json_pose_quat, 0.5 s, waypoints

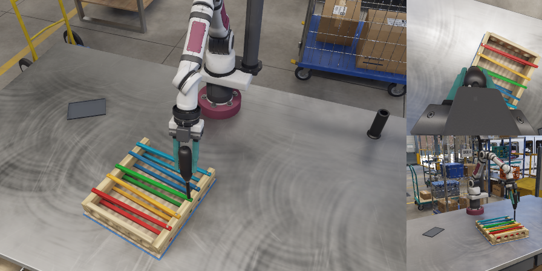R 484 75 974, 30 5 -95, 16 -99 -1, 35. Camera 1027 354 1741, -63 -26 -73, -36 93 -2
{"arm": {"position": [0.484, 0.075, 0.974], "rotation": [0.015, -0.985, -0.077, -0.151], "gripper": 0.035}}

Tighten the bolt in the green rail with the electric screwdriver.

{"arm": {"position": [0.484, 0.075, 0.970], "rotation": [0.015, -0.985, -0.077, -0.152], "gripper": 0.000}}
